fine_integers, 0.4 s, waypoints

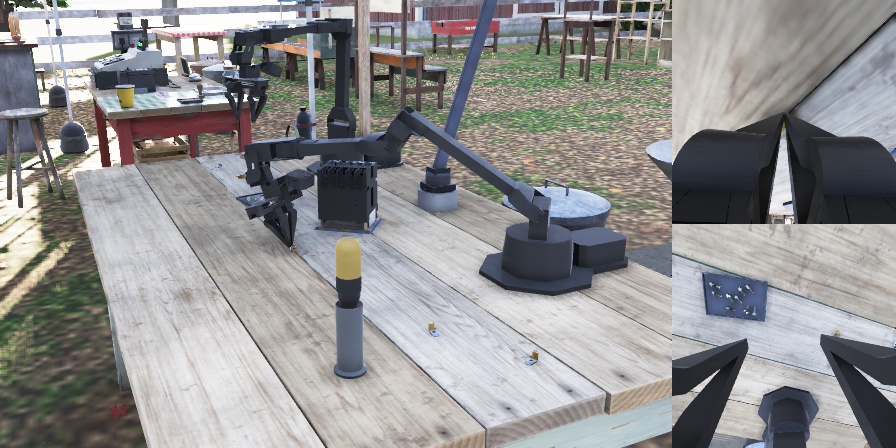R 387 -351 210, 4 0 -100, 35 -94 1, 66. L 445 135 19, -23 27 -94, -83 -56 5, 1. Camera 897 1484 525, -36 -88 -31, -92 39 -2
38740,-35119,20980,30873,5639,575,6600,44501,13535,1914,-26213,14028,5097,61

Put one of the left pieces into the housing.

38752,-35127,20974,30875,5630,575,6600,44436,13439,4666,-26239,16676,5005,0
